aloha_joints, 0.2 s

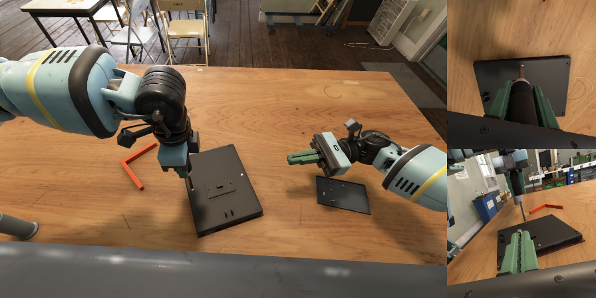R joints 71 51 -66 85 -25 69 -103, 463 -165 136, -18 98 -8, 98 18 0, 2. L joints 118 34 -97 118 -91 84 -1, 412 111 160, 0 0 -100, 100 7 0, 31. Torso joints 419. Base. Head 3 54. Camera 181 4 556, 59 3 -81, 5 -100 0
[2.053, 0.586, -1.689, 2.065, -1.586, 1.475, -0.024, 0.28, 1.241, 0.898, -1.150, 1.476, -0.434, 1.202, -1.804, 0.02, 0.419, 0.000, 0.000, 0.000, 0.051, 0.941]

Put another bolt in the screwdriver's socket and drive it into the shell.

[2.086, 0.589, -1.657, 2.068, -1.538, 1.507, -0.026, 0.01, 1.241, 0.898, -1.150, 1.476, -0.434, 1.202, -1.804, 0.04, 0.419, 0.000, 0.000, 0.000, 0.051, 0.941]
